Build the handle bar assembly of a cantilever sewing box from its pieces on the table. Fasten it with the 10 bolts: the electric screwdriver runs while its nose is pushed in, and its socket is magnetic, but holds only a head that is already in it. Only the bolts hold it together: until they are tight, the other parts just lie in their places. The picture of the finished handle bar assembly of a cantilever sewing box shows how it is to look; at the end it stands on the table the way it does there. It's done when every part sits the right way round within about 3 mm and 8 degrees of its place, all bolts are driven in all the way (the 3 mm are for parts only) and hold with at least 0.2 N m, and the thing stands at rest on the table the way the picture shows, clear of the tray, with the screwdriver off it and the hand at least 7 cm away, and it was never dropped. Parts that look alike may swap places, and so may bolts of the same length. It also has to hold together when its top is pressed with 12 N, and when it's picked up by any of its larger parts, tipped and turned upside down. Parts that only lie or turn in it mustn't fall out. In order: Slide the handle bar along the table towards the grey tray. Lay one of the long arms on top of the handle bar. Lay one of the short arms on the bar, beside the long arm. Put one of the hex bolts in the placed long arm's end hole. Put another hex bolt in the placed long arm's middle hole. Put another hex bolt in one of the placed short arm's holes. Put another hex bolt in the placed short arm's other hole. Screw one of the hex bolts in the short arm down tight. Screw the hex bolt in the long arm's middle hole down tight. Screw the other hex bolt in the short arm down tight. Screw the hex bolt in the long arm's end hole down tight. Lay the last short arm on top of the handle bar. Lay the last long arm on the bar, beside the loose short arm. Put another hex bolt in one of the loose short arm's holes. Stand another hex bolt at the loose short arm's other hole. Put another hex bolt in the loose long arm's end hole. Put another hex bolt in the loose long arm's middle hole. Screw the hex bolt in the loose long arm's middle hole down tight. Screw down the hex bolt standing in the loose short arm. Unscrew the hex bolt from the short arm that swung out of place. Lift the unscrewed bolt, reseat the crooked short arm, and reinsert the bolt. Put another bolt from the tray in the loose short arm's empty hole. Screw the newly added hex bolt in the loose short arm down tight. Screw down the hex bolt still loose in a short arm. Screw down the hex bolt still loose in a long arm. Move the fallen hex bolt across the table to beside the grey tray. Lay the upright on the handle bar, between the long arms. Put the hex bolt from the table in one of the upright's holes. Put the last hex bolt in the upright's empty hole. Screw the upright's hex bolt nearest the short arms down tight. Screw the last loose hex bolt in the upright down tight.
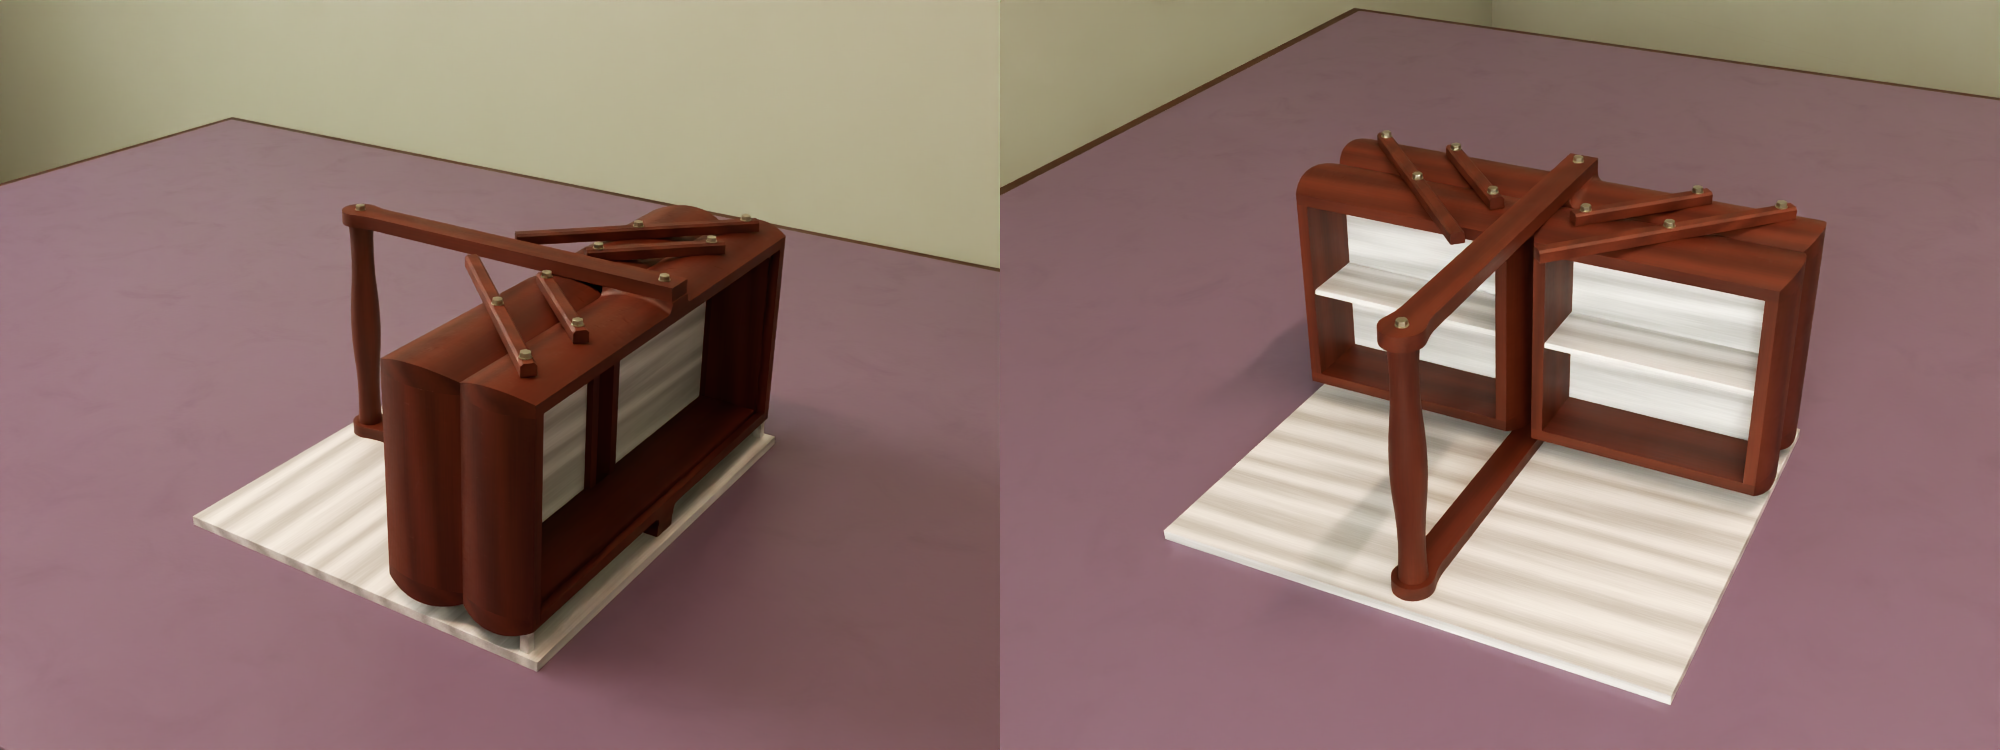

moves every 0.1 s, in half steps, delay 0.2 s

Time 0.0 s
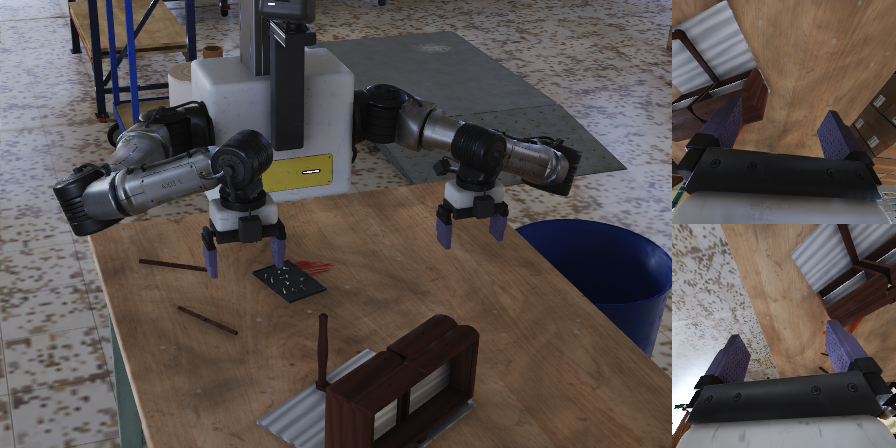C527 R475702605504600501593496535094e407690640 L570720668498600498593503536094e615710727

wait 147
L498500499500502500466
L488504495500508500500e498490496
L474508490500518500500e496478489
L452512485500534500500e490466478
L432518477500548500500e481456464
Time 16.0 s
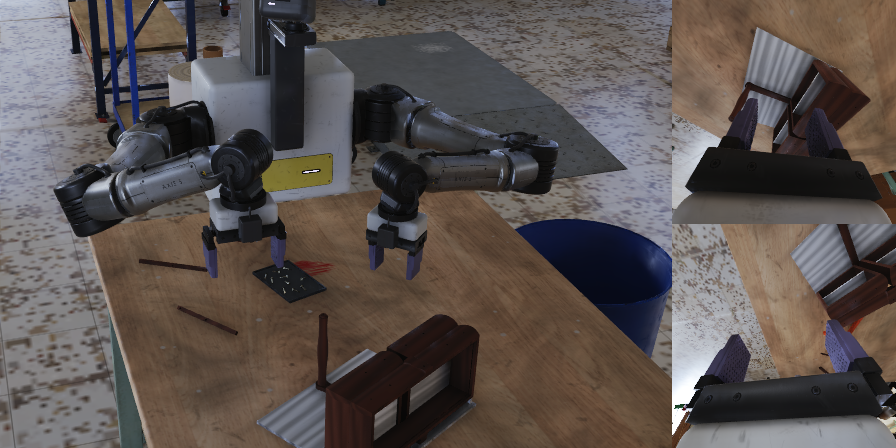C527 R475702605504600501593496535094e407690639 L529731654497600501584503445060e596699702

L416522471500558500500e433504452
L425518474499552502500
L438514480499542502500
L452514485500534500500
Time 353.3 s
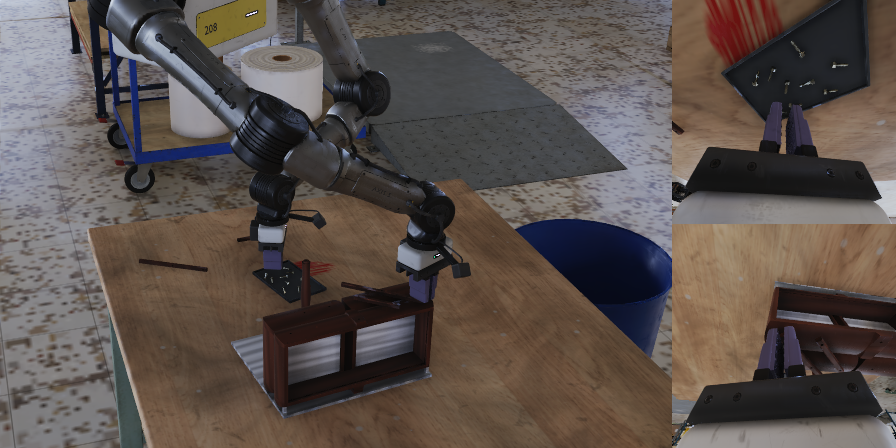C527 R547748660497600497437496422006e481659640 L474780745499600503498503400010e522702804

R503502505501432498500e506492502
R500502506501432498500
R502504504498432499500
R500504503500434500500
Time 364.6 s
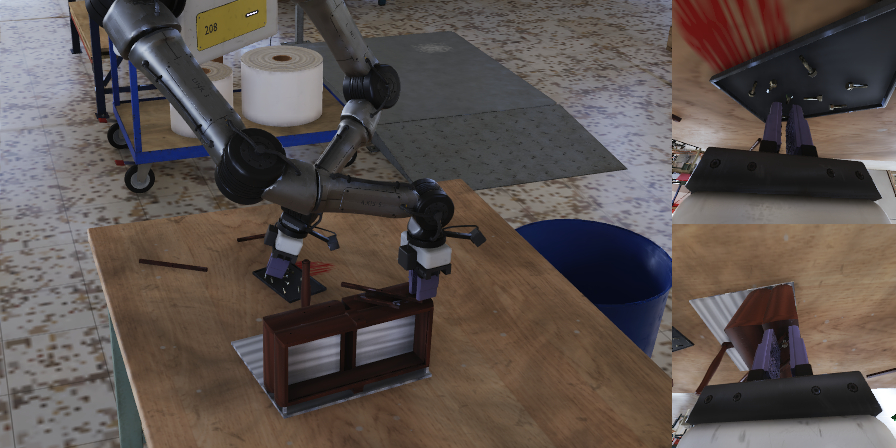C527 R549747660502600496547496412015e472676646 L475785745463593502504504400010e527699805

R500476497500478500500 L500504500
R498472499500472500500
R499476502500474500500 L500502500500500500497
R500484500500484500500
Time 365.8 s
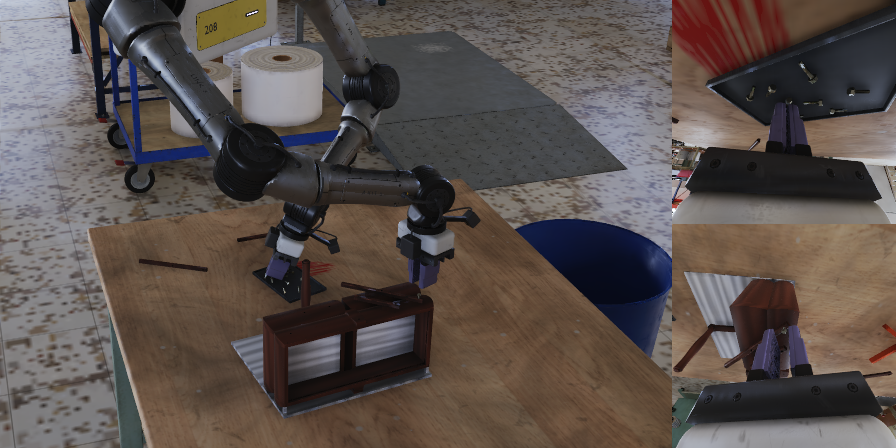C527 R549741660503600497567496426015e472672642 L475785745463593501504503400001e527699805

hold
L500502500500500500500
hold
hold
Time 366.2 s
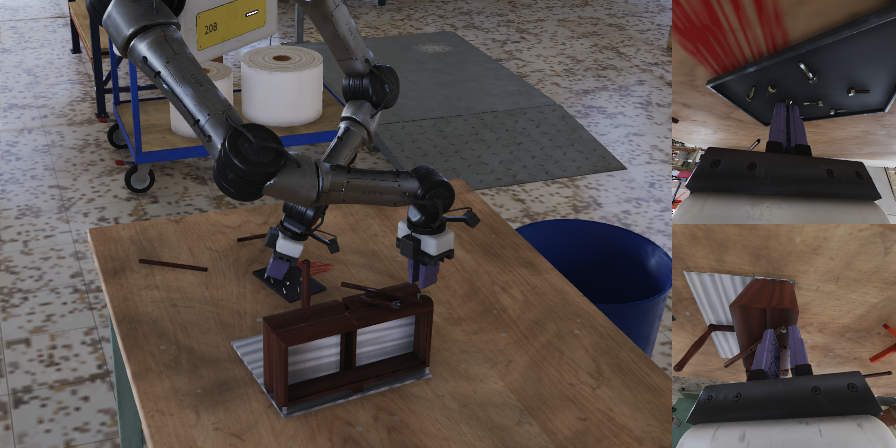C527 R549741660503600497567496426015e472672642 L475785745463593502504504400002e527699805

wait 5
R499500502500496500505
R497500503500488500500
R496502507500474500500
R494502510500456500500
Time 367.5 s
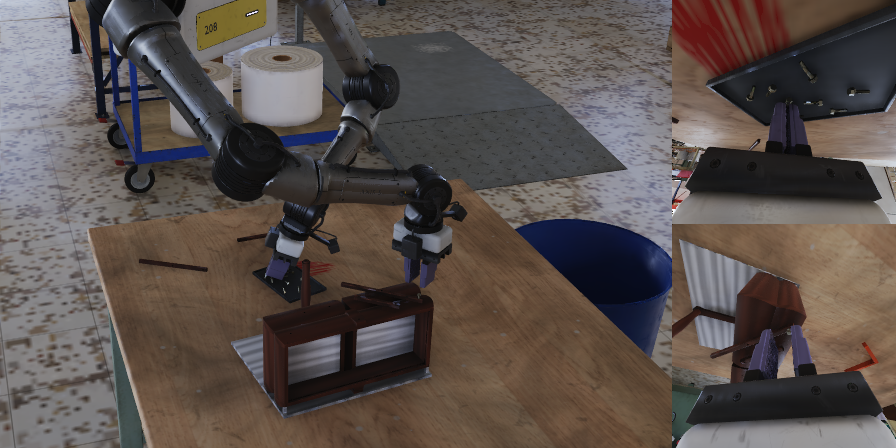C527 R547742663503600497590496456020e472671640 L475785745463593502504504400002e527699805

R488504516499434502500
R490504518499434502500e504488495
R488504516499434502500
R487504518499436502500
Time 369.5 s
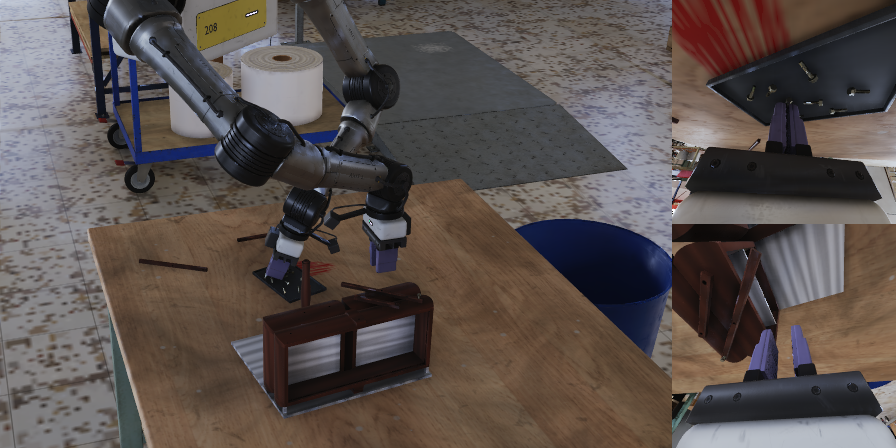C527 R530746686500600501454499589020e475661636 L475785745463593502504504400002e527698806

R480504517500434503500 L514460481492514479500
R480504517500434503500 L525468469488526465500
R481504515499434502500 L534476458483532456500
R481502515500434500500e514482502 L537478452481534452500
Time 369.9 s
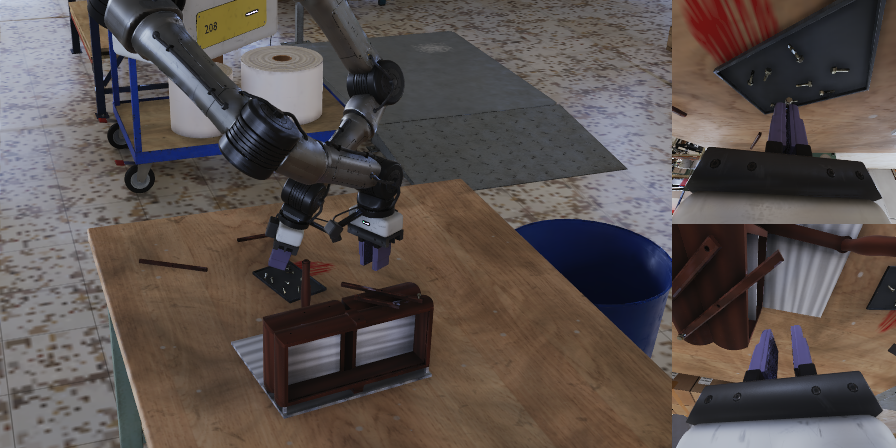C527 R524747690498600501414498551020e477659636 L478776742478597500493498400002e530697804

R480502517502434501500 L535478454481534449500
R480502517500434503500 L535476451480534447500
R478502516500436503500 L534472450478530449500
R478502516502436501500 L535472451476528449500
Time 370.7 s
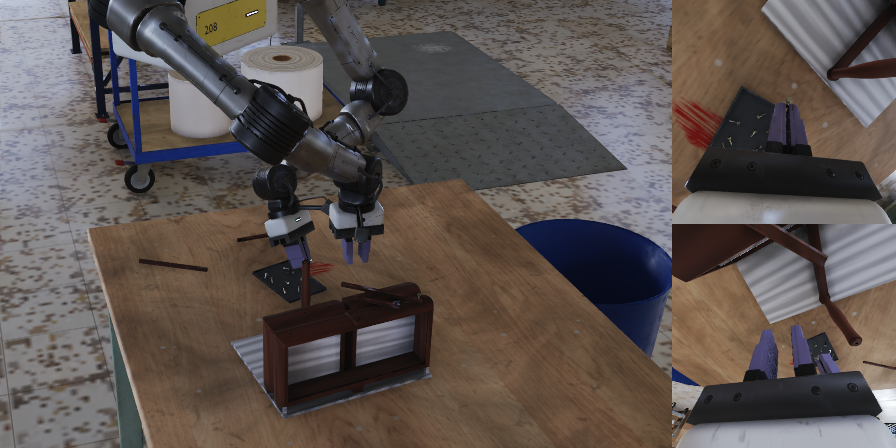C527 R514748695496600499410496457020e482652638 L493766722543582463444492418002e531697790

R488500508500468500500 L538468445470524452500
R492500506500478500500 L535474451478518465500
R497500503500488500500 L536482457486510477500
L530490463494504489500
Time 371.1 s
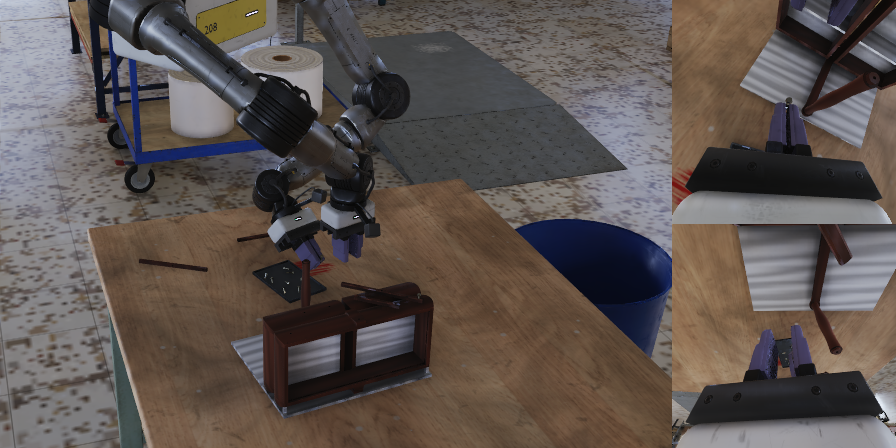C527 R512748697497600498424496436020e484651639 L500760712558557442430498429002e532696784

L524498473e510490480
L516500482
L511500491
hold
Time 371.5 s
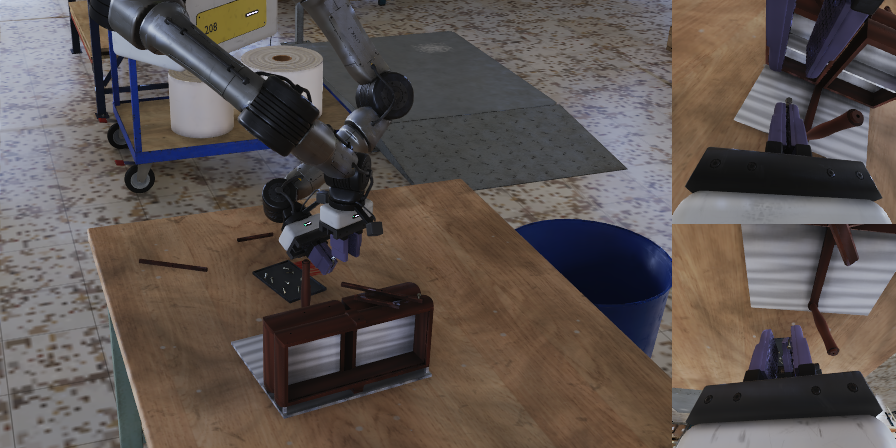C527 R512748697497600498426496433020e484650639 L507759704560550437428500431002e534694780

hold
L500500500
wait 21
R497508503
R495518506e492522503
R493522508e486532501
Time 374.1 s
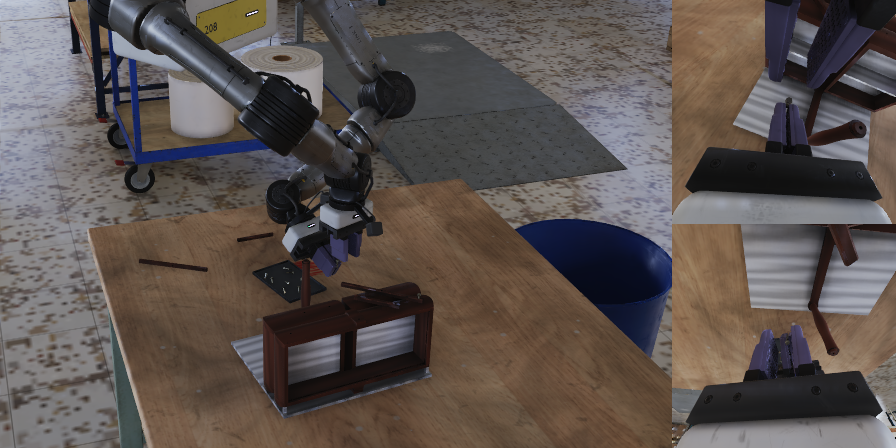C527 R512748697497600498426496433020e484651639 L507759704560550438428500431002e534694780

R492522506
R493518505e490522502
R495512506
R497506503
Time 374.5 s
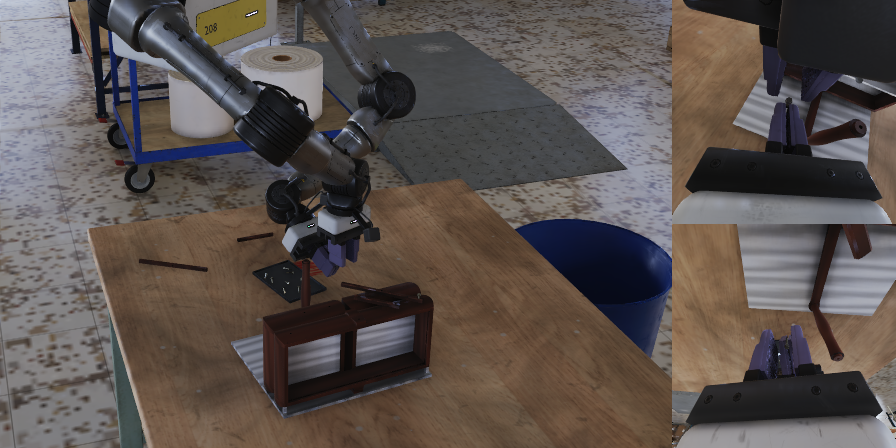C527 R510752698497600498426496433020e482657640 L507759704560550438428500431002e534694780

hold
R500500500500500500480
hold
hold
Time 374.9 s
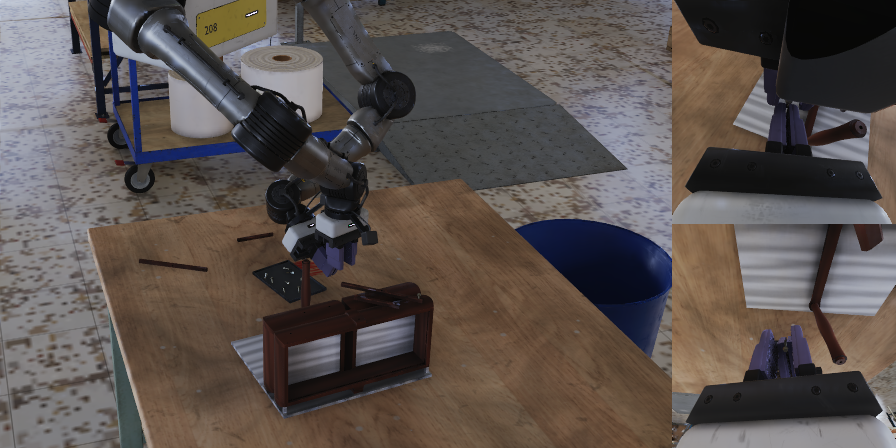C527 R510753699497600498426496433020e481658640 L507759704560550437428500431002e534694780

hold
hold
hold
hold
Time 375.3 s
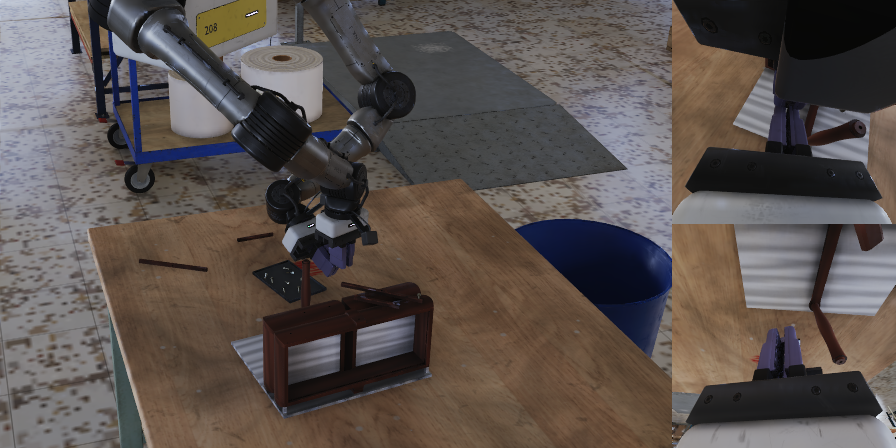C527 R510753699497600498426496433006e481658640 L507759704560550437428500431002e534694780

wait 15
L500500500500500500514
L500500500500500500512
hold
hold
hold
hold
hold
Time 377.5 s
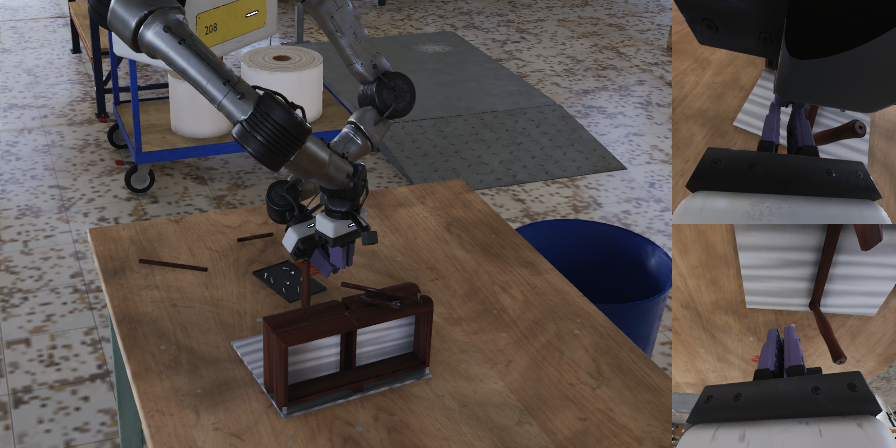C527 R510753699497600498426496433006e481658640 L507759704560550437428500431014e534694780

hold
L499500502
L491500511
L478500526
L459504547502500501500
L444508563505502504496
R500498500 L445520569516504512500e491506532
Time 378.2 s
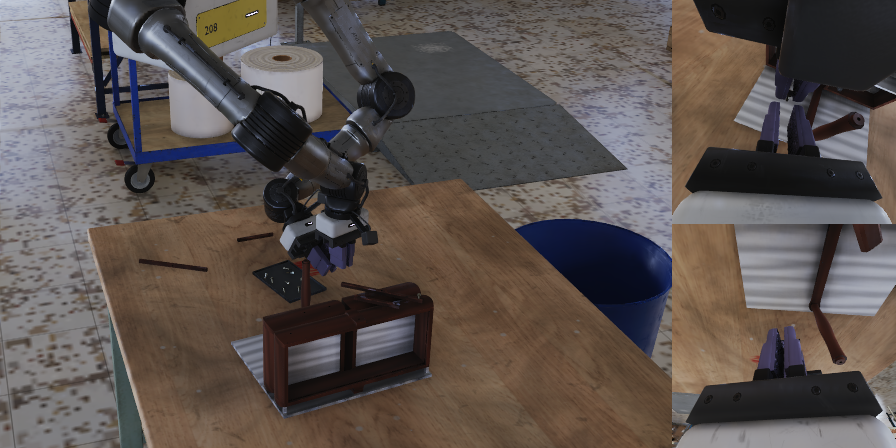C527 R510753699497600498426496433006e481658640 L502759709560550438428500431014e533696783

R504492495 L452532567531506522500
R513462482 L461542562542506531500
R519430469500498500500 L464548559549508538506
R526424456500494500500 L467550556551510539500
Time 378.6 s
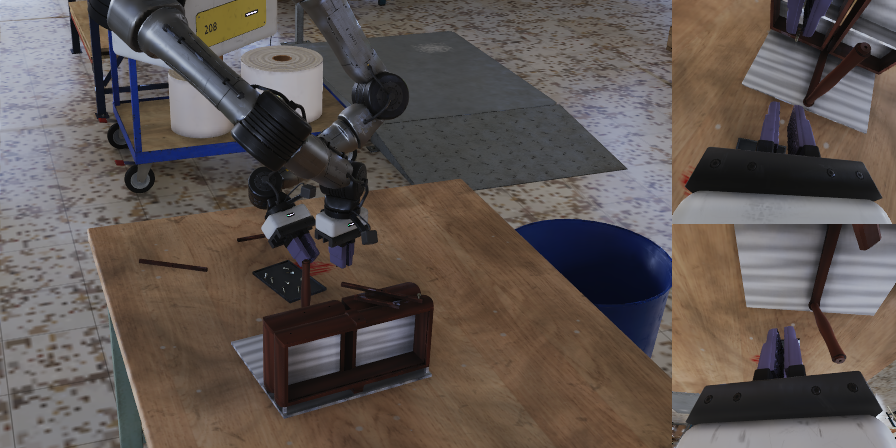C527 R510752698497600498426496433006e481655638 L493764722551566445425502433010e532697789

R532436446500490500500 L467546556551510539500e519486493
R537462440502482501500 L465542557550508537500
R541486432500474503500 L471538551546508535500
R541504429499472502500 L474532544540506530500
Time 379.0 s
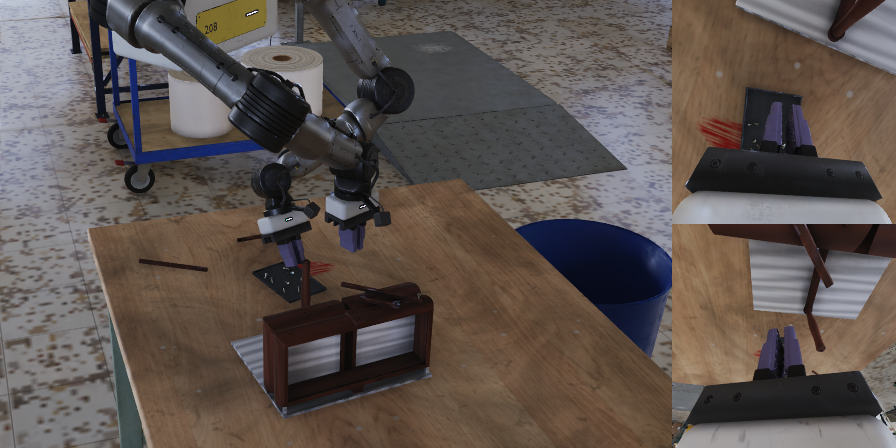C527 R517737686497600498432497427006e480643631 L484774737522595477420505441009e535694789

R540510434498472499500 L480524535531506522500
R533510441500474497500 L484516524521504516500
R525508453500480500500 L491510513514502512500
R519506469500486500500 L498506506
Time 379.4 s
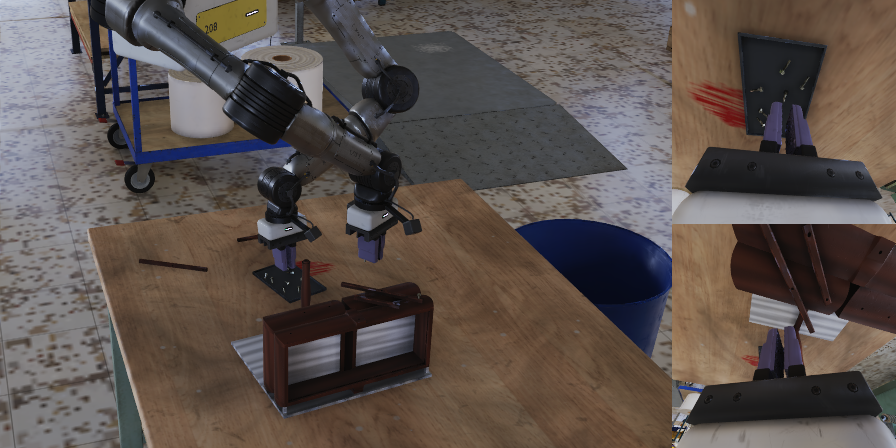C527 R526738671497600497448496415006e479641629 L479779744504600500416503445009e536693787

R512504484500492500500
R504504493
R500502497
hold
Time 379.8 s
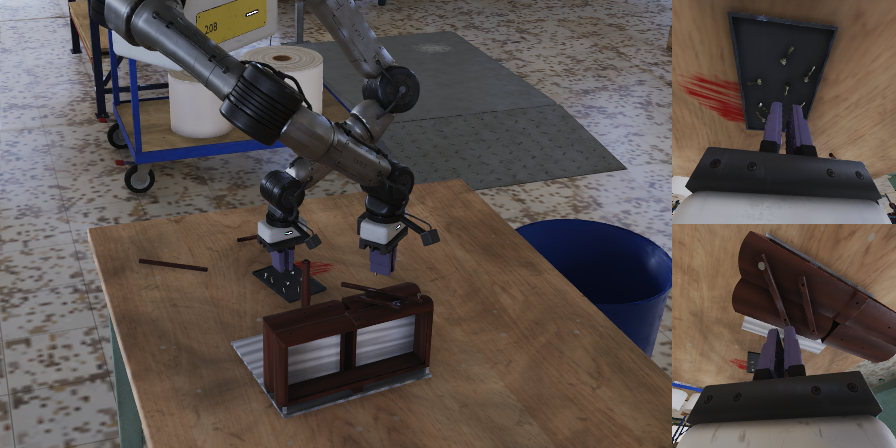C527 R528739667497600497454496411006e478642629 L479780745502600503416503445009e537693786

hold
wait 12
R504504498
R507510495
R510518495e508508509
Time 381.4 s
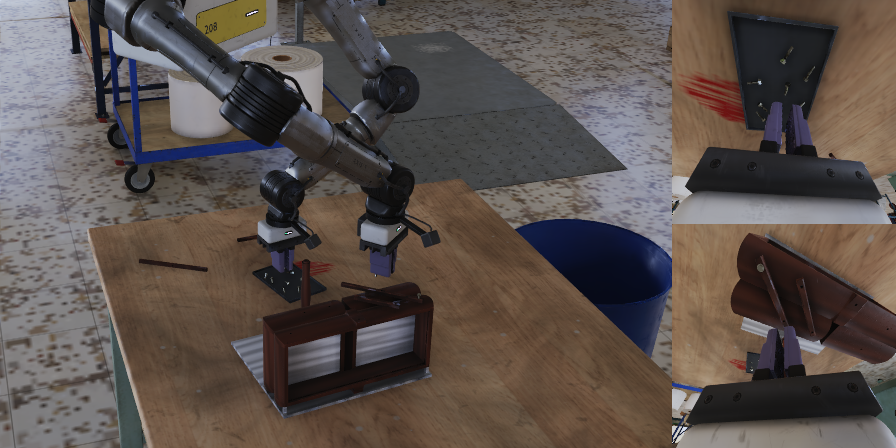C527 R529740666497600497454496411006e478642629 L479780745502600503416503445009e537693786

R511522494
R511520494
R507514498
R503508500
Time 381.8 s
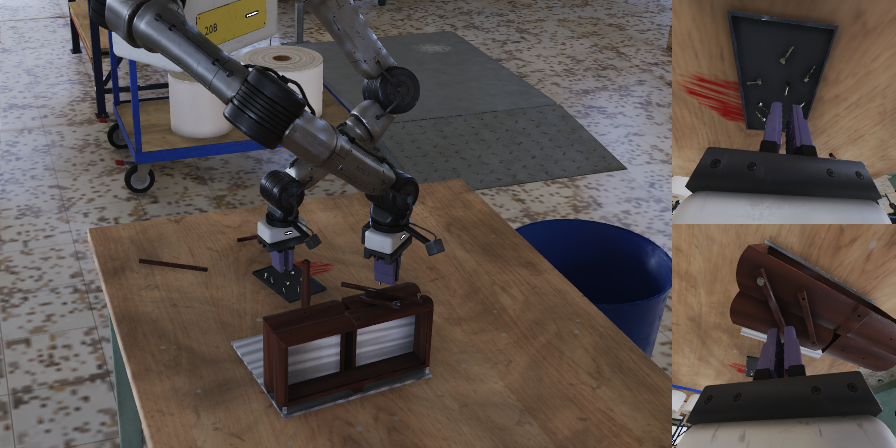C527 R531744665497600497454496411006e479645631 L479780745502600503416503445009e537693786

hold
R500502500
hold
hold
hold
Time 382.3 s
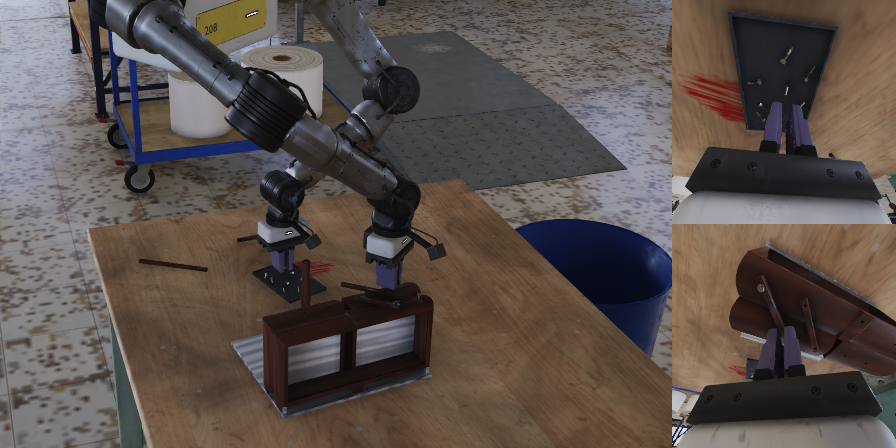C527 R531745665497600497454496411006e480646631 L479780745502600503416503445009e537693786

hold
R500502500
R500504500
R500506500
hold
R500504500
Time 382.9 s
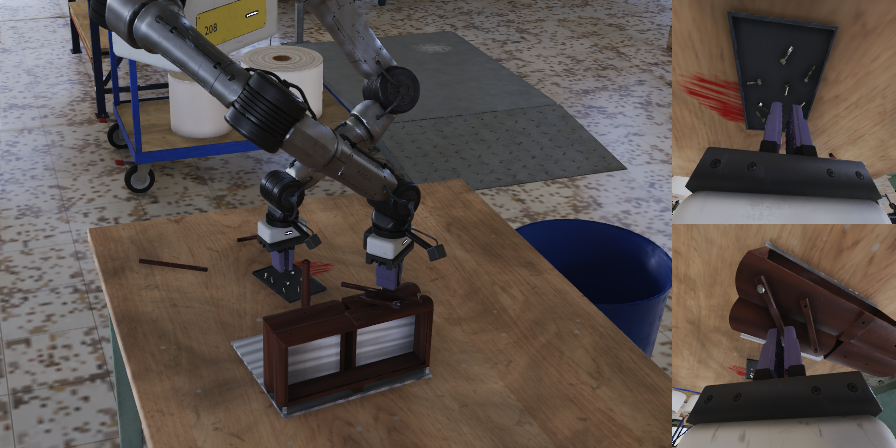C527 R531746665497600497454496411006e480646632 L479780745502600503416503445009e537693786

hold
hold
hold
hold
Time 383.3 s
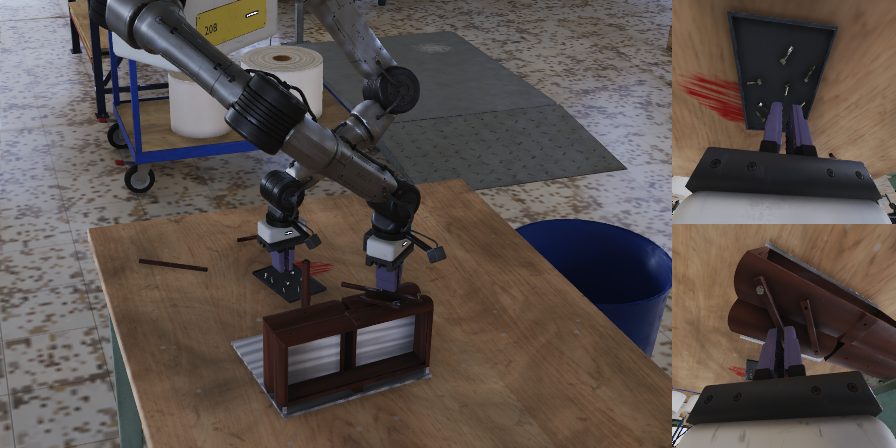C527 R531746665497600497454496411006e480647632 L479780745502600503416503445009e537693786

hold
hold
hold
R498502499
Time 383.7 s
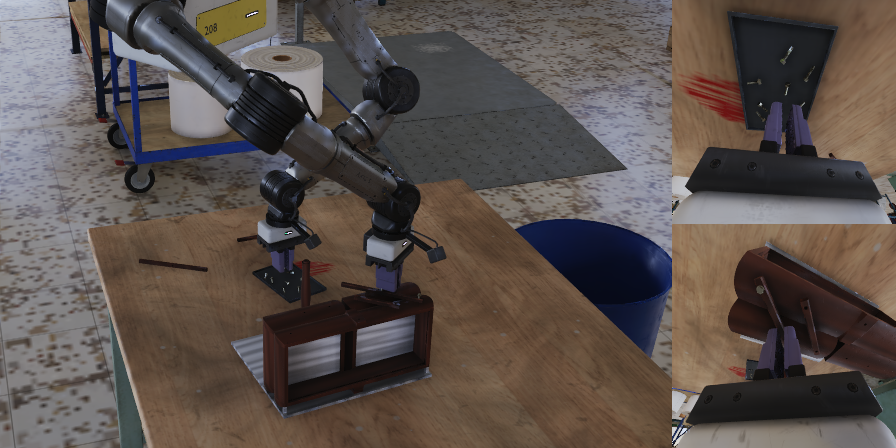C527 R531746665497600497454496411006e480647632 L479780745502600503416503445009e537693786

hold
R497504500
R498504499
R498506499
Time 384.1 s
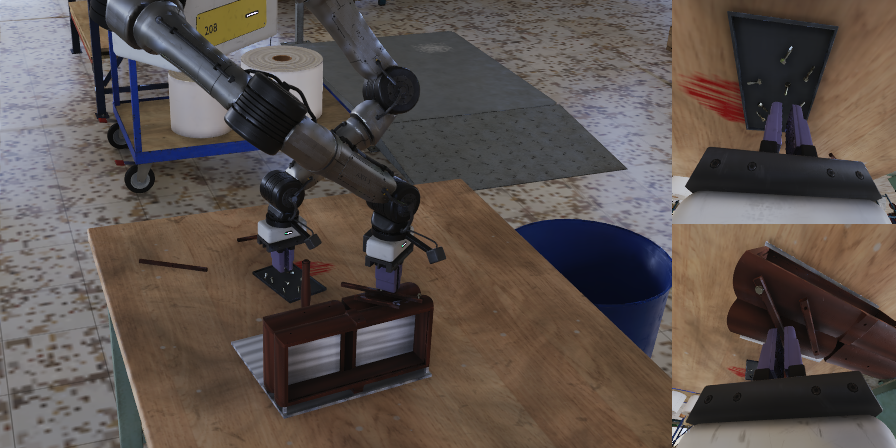C527 R531747665497600497454496411006e480647632 L479780745502600503416503445009e537693786

R500506500
R500506500500498500500
R499506502500490500500
R502502504500466500500
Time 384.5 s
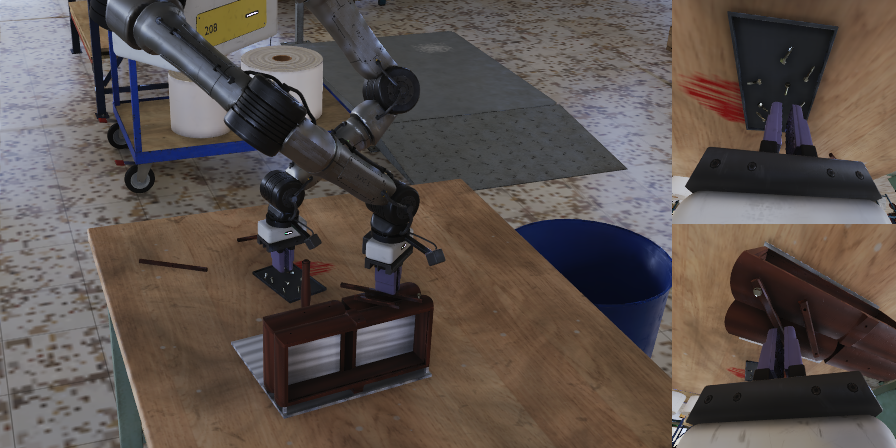C527 R531748665497600497454496411006e479648632 L479780745502600503416503445009e537693786

R502502507500444500500
R501504508500434500500e509494508
R499504507500432500500
R496502507500434500500
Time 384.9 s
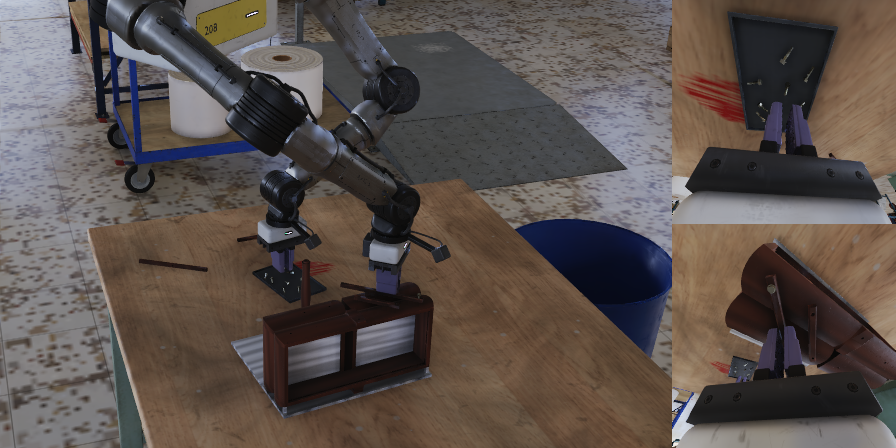C527 R532748665499600496482496402006e481647633 L479780745502600503416503445009e537693786

R495502506500434500500
R493502505500434500500e506492505
R495504503500442500500
R496504502500466503500
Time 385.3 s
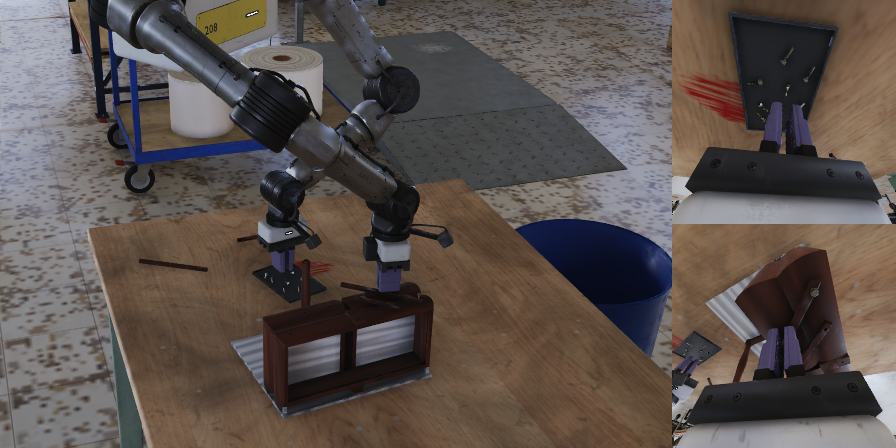C527 R533748666502600496538496407006e482646634 L479780745502600503416503445009e537693786

R497502500500504503500
R500504494500556500500
R501504490500596500500e494508495
R499504489500614500500
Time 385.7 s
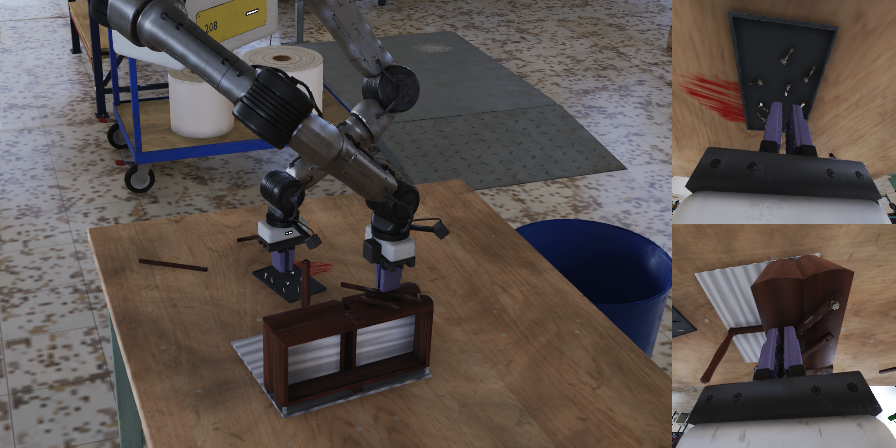C527 R533748667501600496543496410006e482646634 L479780745502600503416503445009e536693786

R496502489500616500500
R492502491500616500500e487508491
R489502491499616502500
R488502489499616502500
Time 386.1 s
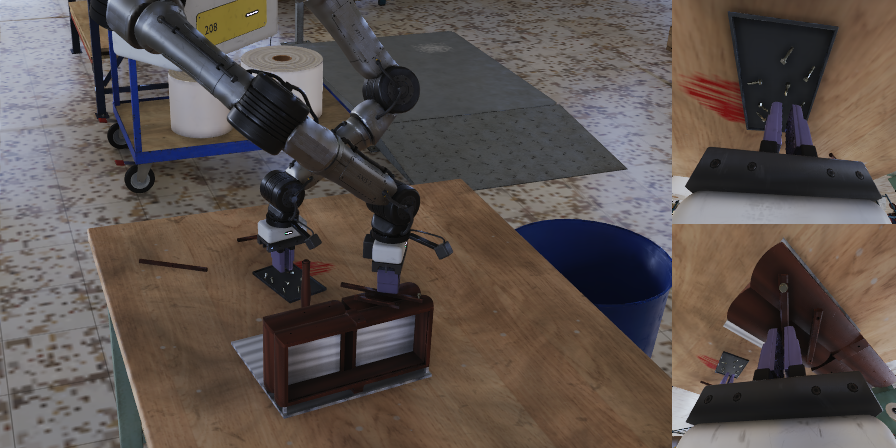C527 R531748665498600497452497412006e479648632 L479780745502600503416503445009e537693786

R488502492502616501500e485510487
R488502495502616501500
R489502498499614502500
R489502501499614502500e487512494
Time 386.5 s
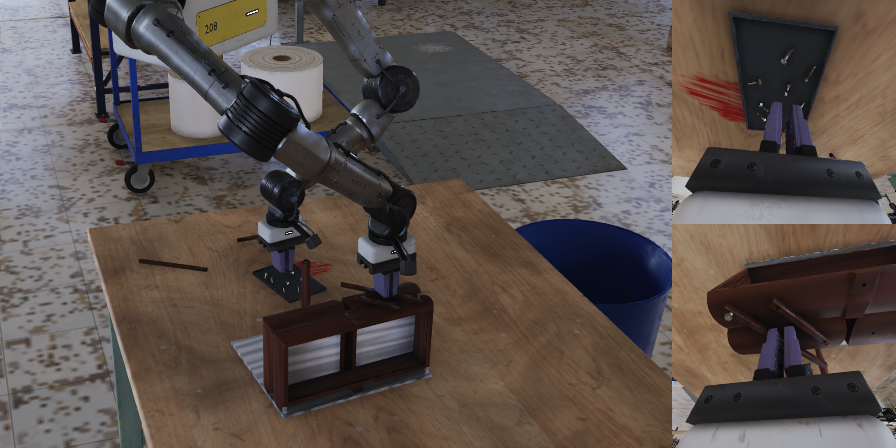C527 R529748665496600501402497479006e476650630 L479780745502600503416503445009e537693786

R489502504500616500500 L500500500
R488502505500616500500
R491502508500616500500e484518497
R492502509502614501500
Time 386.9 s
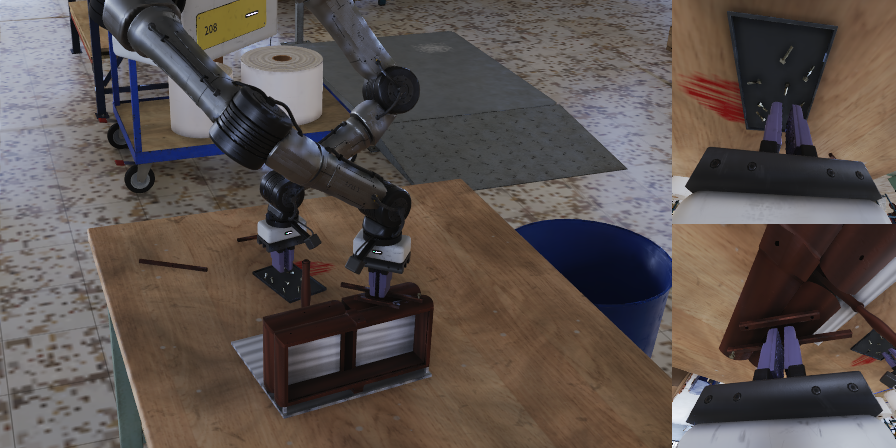C527 R528748667498600503421496561006e472653628 L479780745502600503416503445009e537693786

R495502509502614501500
R496502510500616500500e487522502
R499502510500614500500
R502502510500614500500
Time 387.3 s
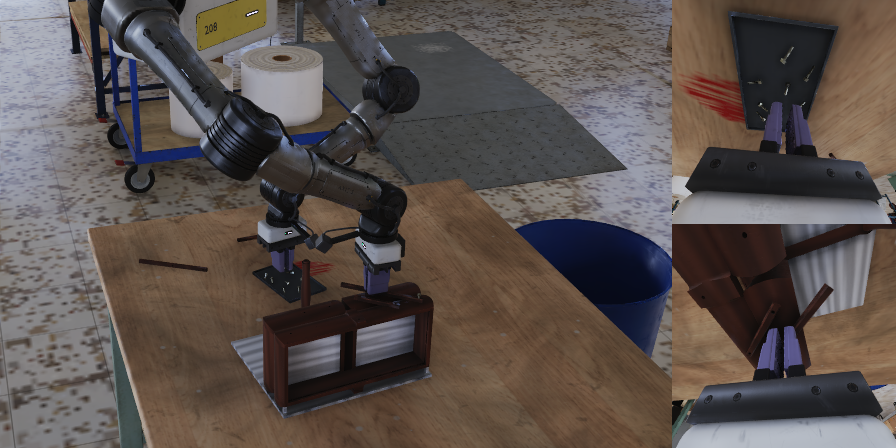C527 R528748669501600504495496600006e469658628 L479780745502600503416503445009e537693786

R505502510500614500500e491526508
R508502507500614500500
R509502505500616500500
R510502504500616500500e492524512
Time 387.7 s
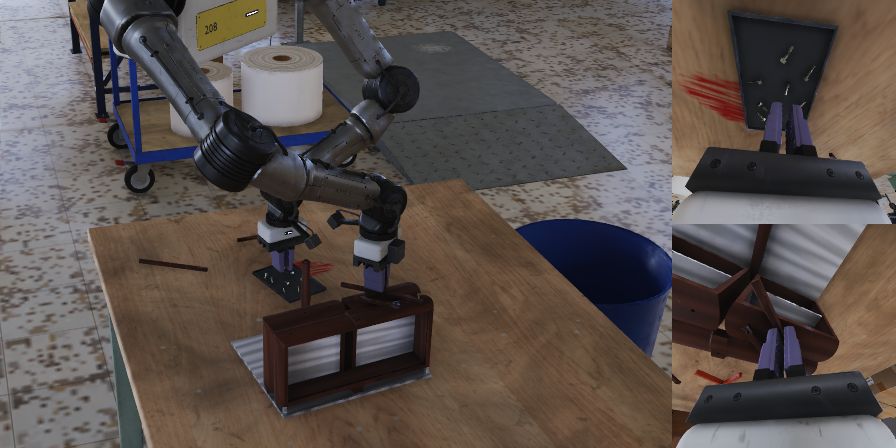C527 R530748670504600503572496569006e467663630 L479780745502600503416503445009e537693786

R510502501500616500500
R511504499500614500500
R511504496500614500500e491526513
R509504492500614500500
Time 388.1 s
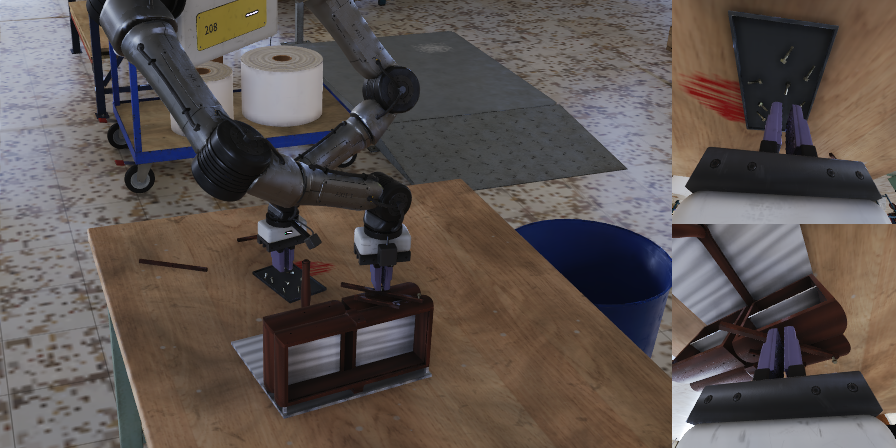C527 R532748669504600500600496500006e465669632 L479780745502600503416503445009e537693786

R507504492500600500500
R502504494497558500500
hold
R498504499500502500500
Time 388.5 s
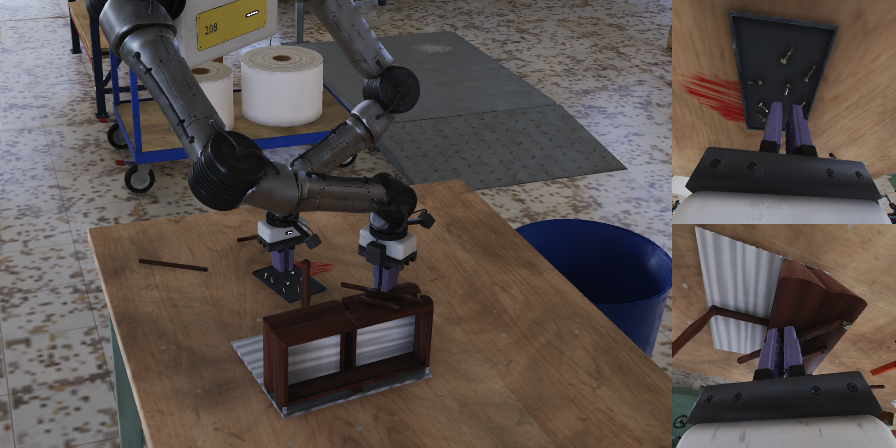C527 R533748668503600497572496431006e463674635 L479780745502600503416503445009e537693786

hold
hold
R498502499
R498500499
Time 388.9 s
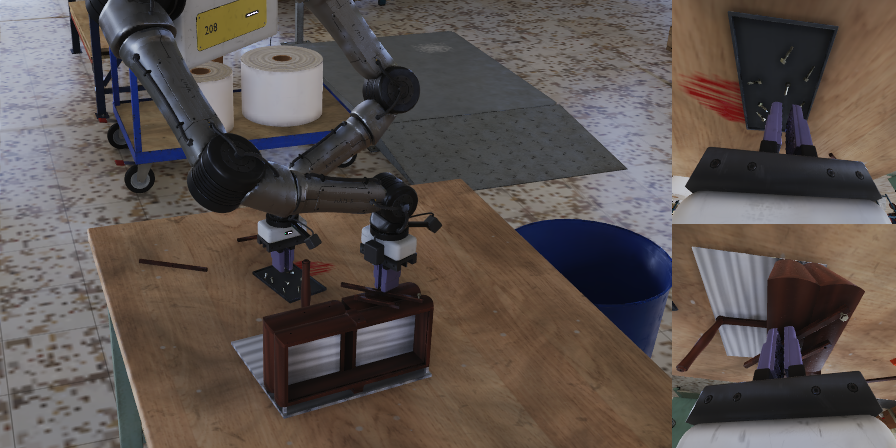C527 R533748668503600497570496428006e463674635 L479780745502600503416503445009e537693786

R498498499
R500496500
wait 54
R500496500500500500515
R500496500500500500509 L500502500504500501500
L500508500507500504500
R500498500 L501514498512500508500
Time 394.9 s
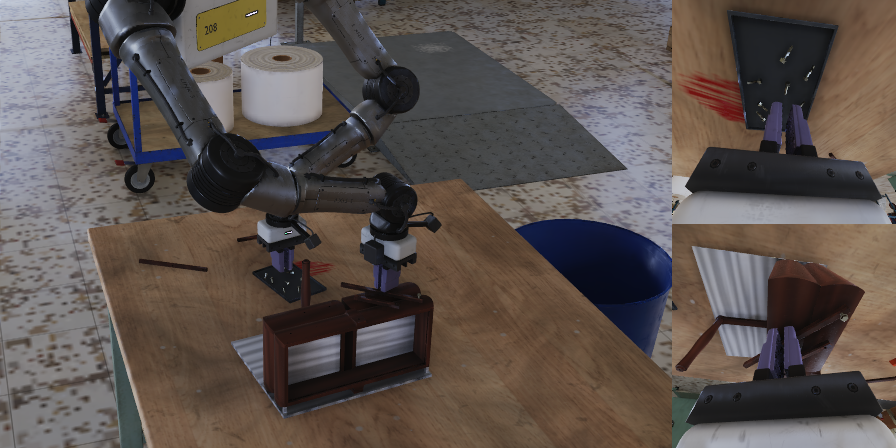C527 R533748668503600497570496429006e463674635 L479780745502600503416503445009e537693786

L502520501519500512500
L500522500519500512500
R498502499 L500520500512500508500
L499514502505500504500
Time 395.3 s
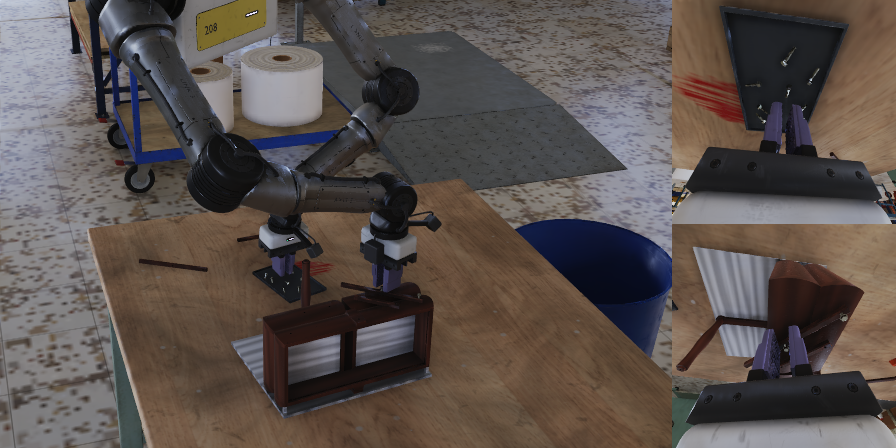C527 R533748668503600497570496429015e463674635 L479783745495599514416504446009e536693781

L499508502
R500496500500494500500e504490495 L500506500
R498486499500484500500 L501506498
R500476497500476500500
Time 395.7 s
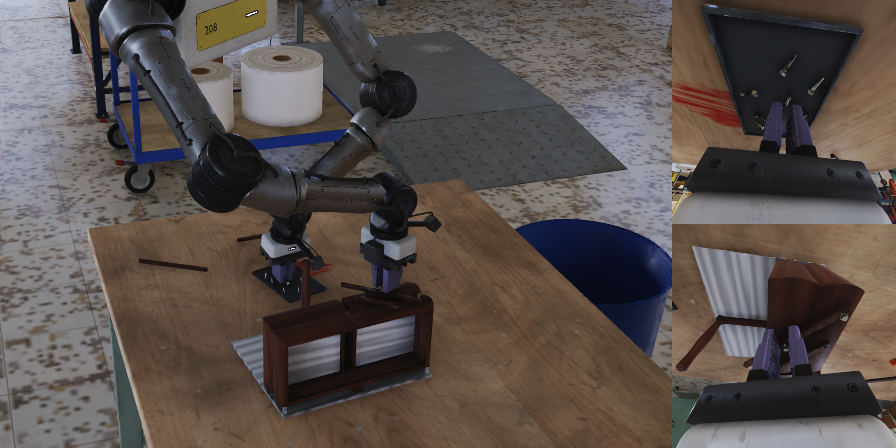C527 R533748668503600497571496429015e463673634 L479786745492598518416503446009e535694780

R498472499500472500500 L500502500500500500497
R500476500500476500500
R500484500499482502500
R500492500499490502500 L500502500500500500506
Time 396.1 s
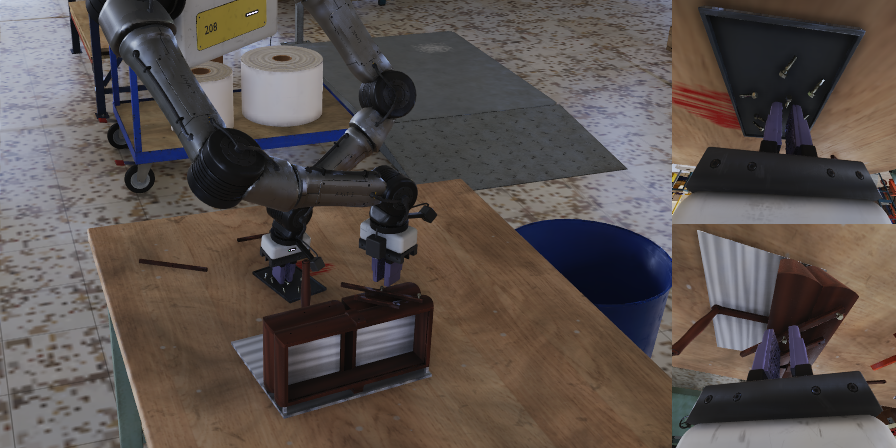C527 R533743668504600498582496443015e463670632 L479787745492598518416503446009e535694780

L500502500501500498506
L500502500500500500497
L500502500500500500500
hold
